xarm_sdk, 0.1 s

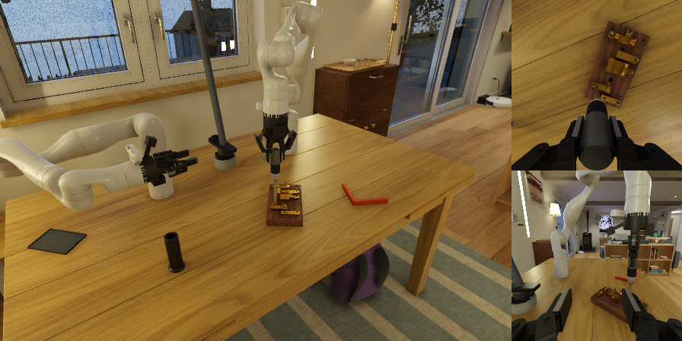R 333 -304 260, 0 100 0, 100 0 0, 60. L 456 -56 240, 1 -2 -100, 36 93 -1, 31. Camera 1186 -616 687, -73 49 -48, 57 82 -3
right.set_servo_cartesian([332.5, -303.8, 260.2, 68.3, -89.7, -158.0])
right.set_gripper_position(600)
left.set_servo_cartesian([456.4, -56.3, 240.3, -179.3, 0.9, 158.9])
left.set_gripper_position(308)

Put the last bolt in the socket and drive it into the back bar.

right.set_servo_cartesian([332.6, -303.9, 260.3, 66.5, -89.7, -156.3])
left.set_servo_cartesian([456.9, -56.0, 238.4, -179.2, 0.9, 158.9])
left.set_gripper_position(0)
